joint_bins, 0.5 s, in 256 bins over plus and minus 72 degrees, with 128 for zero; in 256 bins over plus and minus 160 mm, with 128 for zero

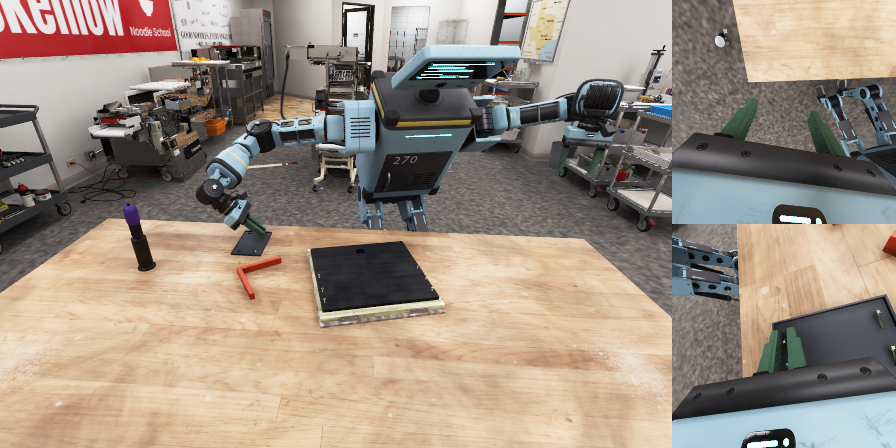R joints -46 71 55 76 -48 90 -113, 237 -602 20, 9 71 -70, 96 -24 -12, 10. L joints 155 69 -105 112 -72 101 13, 440 371 257, 0 0 -100, -50 -86 0, 71. Torso joints 348. Base. Camera 1292 -552 594, -87 17 -47, 19 98 1

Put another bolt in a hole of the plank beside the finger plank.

128 127 131 129 127 130 130 1 128 128 128 128 128 128 128 165 128 128 128 128
